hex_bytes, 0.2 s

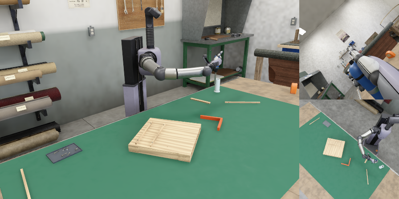R 446 342 1651, 0 -22 98, 100 -8 -2, 0, tips 57 79 66, 18 38 77, 4 30 71, -9 30 69. Base. Camera 654, -2 37 93, 100 4 0

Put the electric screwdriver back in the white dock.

7698AFA0F8C581282EFFF800800800800800800800800800800800800800800800
